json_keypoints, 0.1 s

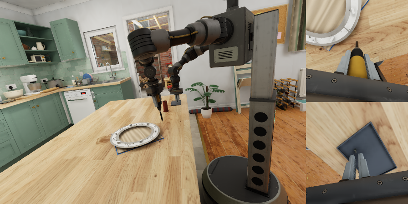R 538 -86 30, 1 -5 -100, 100 10 0, 8. L 384 386 171, -2 -12 -99, 0 -99 12, 30. Base. Camera -186 1061 440, 65 -71 -28, -76 -63 -15
{"right": {"points": [537.5, -79.9, 149.8, 524.2, -87.7, 30.0, 552.1, -85.0, 30.0]}, "left": {"points": [385.5, 399.6, 289.8, 383.7, 360.8, 173.5, 383.5, 410.6, 167.7]}, "base": [0.0, 0.0, 0.000]}

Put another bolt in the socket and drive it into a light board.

{"right": {"points": [536.8, -79.6, 149.5, 522.9, -87.4, 29.7, 551.8, -84.6, 29.7]}, "left": {"points": [373.9, 444.9, 292.4, 372.6, 426.8, 173.3, 372.5, 448.0, 171.9]}}
